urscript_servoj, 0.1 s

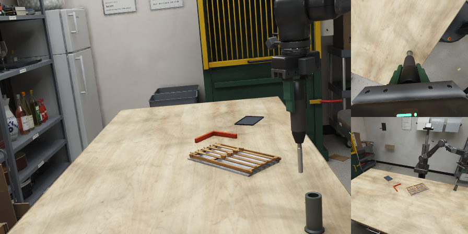R joints -61 52 41 0 87 117, 437 551 1072, -1 0 -100, -83 -56 1, 36. Torso joints 479. Base. Camera 612 1558 1312, 11 -97 -24, -99 -9 -11
servoj([-1.0669, 0.9000, 0.7218, -0.0002, 1.5207, 2.0482])
rq_move(171)
set_torso([0.479])
set_base([0.000, 0.000, 0.0000])

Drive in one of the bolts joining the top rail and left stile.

servoj([-1.0017, 0.8486, 0.8206, -0.0018, 1.4745, 1.9843])
rq_move(194)
set_base([0.000, 0.000, 0.0001])
